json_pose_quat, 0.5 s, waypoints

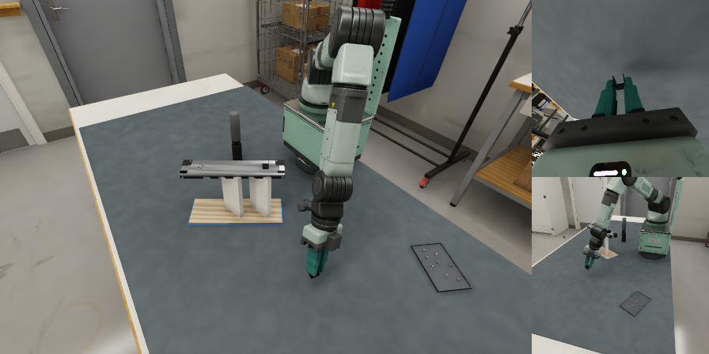R 370 400 830, 29 24 -93, -95 -6 -31, 18. Camera 703 676 1482, -42 -64 -65, -84 55 0
{"arm": {"position": [0.370, 0.400, 0.830], "rotation": [0.187, -0.729, 0.658, -0.028], "gripper": 0.018}}

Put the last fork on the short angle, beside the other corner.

{"arm": {"position": [0.343, 0.371, 0.830], "rotation": [0.048, -0.814, 0.533, -0.226], "gripper": 0.000}}
